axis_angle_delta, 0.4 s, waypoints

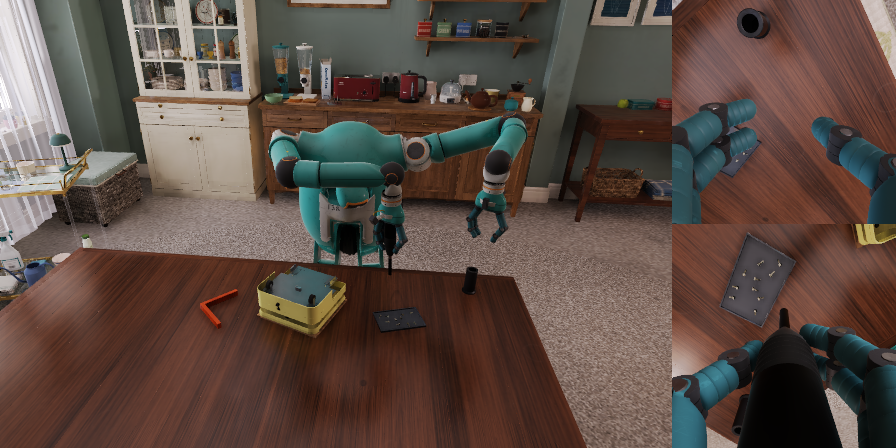R 385 150 243, 0 5 -100, -67 -74 -3, 23, tips 0 -21 145, 12 19 146, -12 19 146. L 332 438 272, 1 0 -100, 64 77 1, 39, tips 0 29 145, 12 -28 147, -12 -28 146. Base. Camera 1568 84 922, -89 -8 -46, -9 100 1

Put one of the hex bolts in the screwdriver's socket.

right position: -0.1 0.1 0.1; rotation: -0.73 -0.68 0.08 0.1; gripper: 0.8; thumb: 0.0 3.1 -1.6; index: 0.0 -2.4 -1.1; middle: 0.0 -2.5 -1.1
left position: -0.1 0.1 0.0; rotation: -0.86 -0.50 -0.04 0.1; gripper: 3.9; thumb: 0.0 0.0 0.0; index: 0.0 0.0 0.0; middle: 0.0 0.0 0.0
base: 1.5 -2.4 0.0
